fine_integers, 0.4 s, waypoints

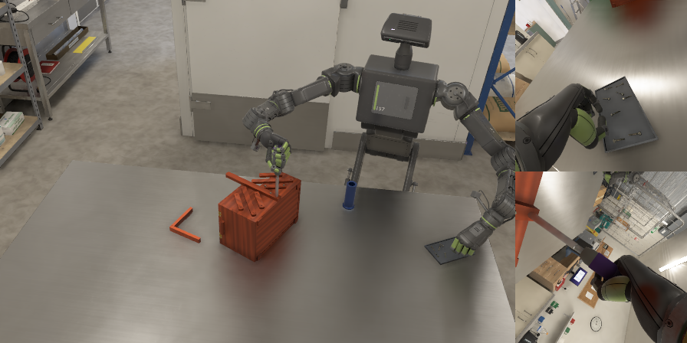R 744 -287 1122, 97 16 -16, -18 98 -12, 0, tips 35 63 103, 20 36 70, 6 35 69, -9 32 64, -21 38 54. L 536 343 783, -7 -8 -99, -75 66 0, 0, tips 18 -36 106, 19 -59 108, 6 -43 74, -10 -40 66, -22 -39 60. Base. Camera 1996 95 2090, -76 -27 -60, -34 94 1
74380,-28685,112182,-2475,17103,340,0,3548,6346,10262,1977,3627,6971,566,3500,6914,-904,3177,6429,-2076,3810,5425,53592,34252,78335,12479,-27771,667,26,1768,-3566,10621,1854,-5859,10798,609,-4325,7392,-1028,-3996,6581,-2151,-3929,5955,0,0,0

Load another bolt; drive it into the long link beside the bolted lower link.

74242,-28680,115243,-2364,17005,304,0,3440,6517,10234,2127,4434,5736,609,4314,5836,-934,4278,5134,-1984,3816,5467,53551,34240,78367,12482,-27770,662,0,1775,-3564,10622,1849,-5855,10800,601,-4335,7414,-1029,-3996,6588,-2119,-3940,5945,3,2,2
